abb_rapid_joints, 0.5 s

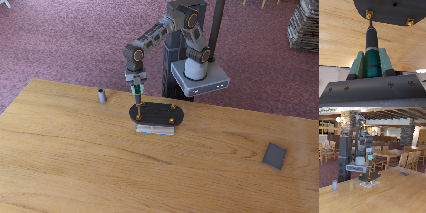R joints 65 23 82 11 69 118, 305 -449 321, 20 -2 -98, 10 99 0, 30. Torso joints 480. Base. Camera 1112 -624 1088, -64 23 -73, 33 94 1
MoveAbsJ [65.0,23.1,82.0,10.8,69.4,117.6], vmax, fine, tool0;
g_MoveTo 30.1;
Set_torso [479.9];
Set_base [0.0,0.0,0.0];

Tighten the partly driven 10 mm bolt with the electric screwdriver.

MoveAbsJ [68.4,24.8,79.8,12.0,73.3,98.9], vmax, fine, tool0;
g_MoveTo 0.0;
